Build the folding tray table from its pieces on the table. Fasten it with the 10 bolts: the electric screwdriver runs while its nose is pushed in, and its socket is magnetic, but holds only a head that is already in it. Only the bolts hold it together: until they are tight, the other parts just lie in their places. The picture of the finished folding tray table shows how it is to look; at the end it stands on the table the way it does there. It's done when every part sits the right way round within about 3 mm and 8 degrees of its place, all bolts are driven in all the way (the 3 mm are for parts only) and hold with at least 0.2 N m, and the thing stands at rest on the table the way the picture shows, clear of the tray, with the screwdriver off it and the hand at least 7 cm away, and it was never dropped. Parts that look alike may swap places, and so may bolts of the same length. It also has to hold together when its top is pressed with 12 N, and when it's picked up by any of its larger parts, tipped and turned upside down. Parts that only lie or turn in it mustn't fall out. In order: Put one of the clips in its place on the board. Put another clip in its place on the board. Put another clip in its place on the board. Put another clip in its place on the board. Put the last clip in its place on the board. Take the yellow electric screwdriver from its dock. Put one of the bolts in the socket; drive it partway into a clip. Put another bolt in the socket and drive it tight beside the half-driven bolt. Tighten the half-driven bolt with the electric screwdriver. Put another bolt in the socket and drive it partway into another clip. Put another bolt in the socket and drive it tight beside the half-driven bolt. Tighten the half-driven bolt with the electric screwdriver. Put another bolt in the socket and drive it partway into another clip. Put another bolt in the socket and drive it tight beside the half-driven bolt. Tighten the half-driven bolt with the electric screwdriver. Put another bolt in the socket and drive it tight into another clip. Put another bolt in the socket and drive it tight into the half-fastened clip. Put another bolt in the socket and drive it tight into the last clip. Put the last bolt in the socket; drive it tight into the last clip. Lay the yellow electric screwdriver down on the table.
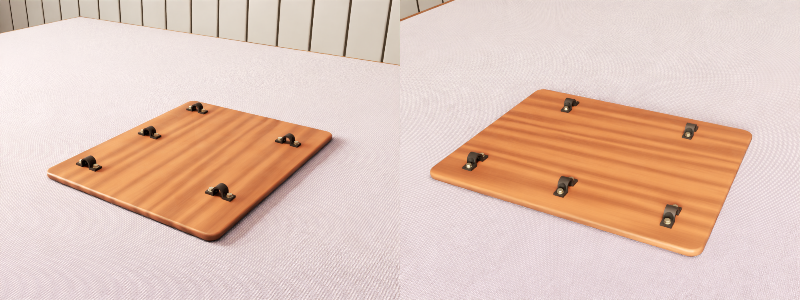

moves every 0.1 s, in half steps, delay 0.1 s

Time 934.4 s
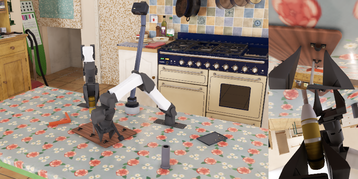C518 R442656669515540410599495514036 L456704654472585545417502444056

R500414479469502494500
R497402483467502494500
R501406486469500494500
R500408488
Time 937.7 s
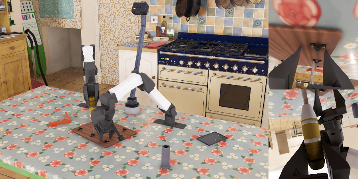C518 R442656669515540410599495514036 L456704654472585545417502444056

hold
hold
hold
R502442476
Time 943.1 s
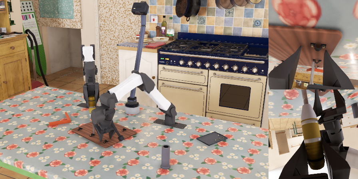C518 R442656669515540410599495514036 L456704654472585545417502444056

R506442474477500497500
R506444474
R500446472477502497500
hold
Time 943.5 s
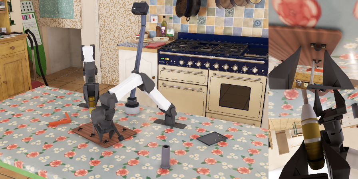C518 R442656669515540410599495514036 L456704654472585545417502444056

hold
R504446475
hold
hold
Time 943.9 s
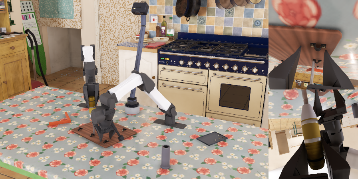C518 R442656669515540410599495514036 L456704654472585545417502444056

hold
hold
hold
hold
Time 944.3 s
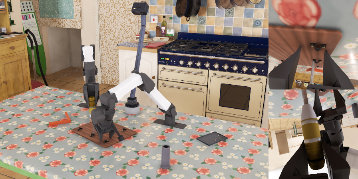C518 R442656669515540410599495514036 L456704654472585545417502444056

hold
hold
hold
hold
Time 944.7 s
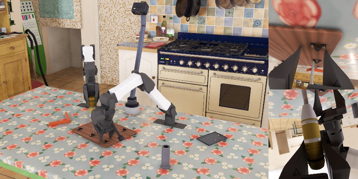C518 R442656669515540410599495514036 L456704654472585545417502444056

hold
hold
hold
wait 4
R501442474
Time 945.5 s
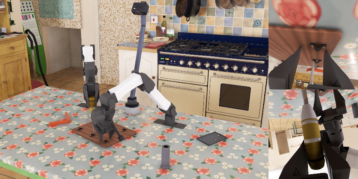C518 R442656669515540410599495514036 L456704654472585545417502444056

R502424478472502495500
R503406485468500495500
R500406488
R502412492471500498500
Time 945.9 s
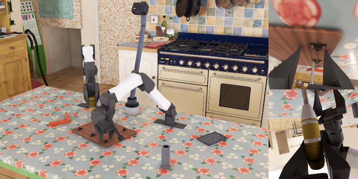C518 R442655669515540409599495514036 L456704654472585545417502444056

hold
R499416489
R500422484472502495500
R503428480474502494500
R502430478
R505432476475500496500
R504434475
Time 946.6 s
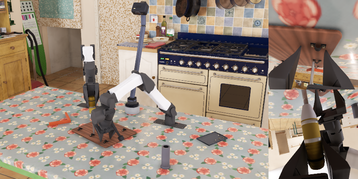C518 R442656669515540410599495514036 L456704654472585545417502444056

R504438475
R506440474477500497500
R505442472
R502444471477502497500
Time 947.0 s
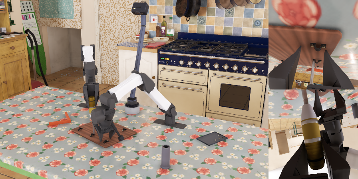C518 R442656669515540410599495514036 L456704654472585545417502444056

hold
R501446474
hold
R501446474
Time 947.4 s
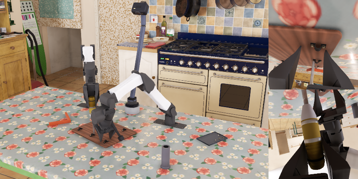C518 R442656669515540410599495514036 L456704654472585545417502444056

hold
hold
hold
hold
